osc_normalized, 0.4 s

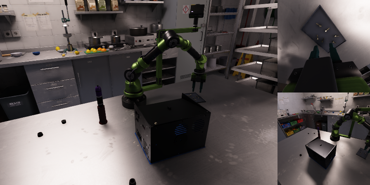R 127 440 52, 0 0 -100, -75 -66 -1, 38. Camera 886 -369 524, -83 38 -42, 43 90 -3

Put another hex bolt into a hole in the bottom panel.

[0.000, 0.001, -0.015, 0.000, 0.000, 0.000, 0.67]
